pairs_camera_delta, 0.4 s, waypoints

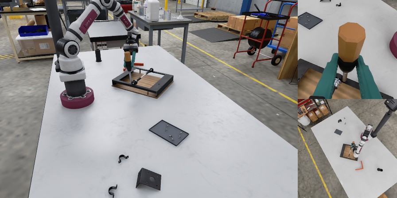R -112 -190 1110, -6 90 -44, -99 1 16, 30. Camera 575, 1 -86 -52

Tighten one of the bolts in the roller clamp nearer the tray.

position x=+0 y=+2 z=+2 rotation rx=+0.2 ry=-0.1 rz=+0.2 grip=-30
